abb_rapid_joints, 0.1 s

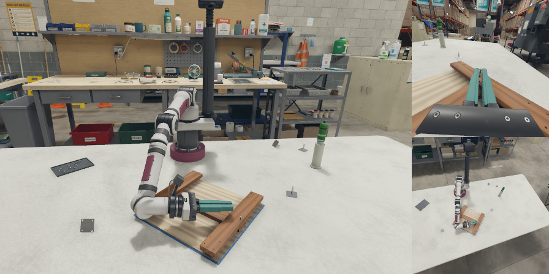R joints 17 91 40 32 123 4, 505 88 826, 0 100 -9, 100 0 -1, 6. Camera 1093 -66 1278, -92 13 -36, 13 99 2
MoveAbsJ [16.9,91.4,40.4,31.8,123.0,4.0], vmax, fine, tool0;
g_MoveTo 5.9;

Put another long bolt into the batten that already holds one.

MoveAbsJ [16.9,94.0,37.0,31.8,123.6,4.1], vmax, fine, tool0;
g_MoveTo 0.1;
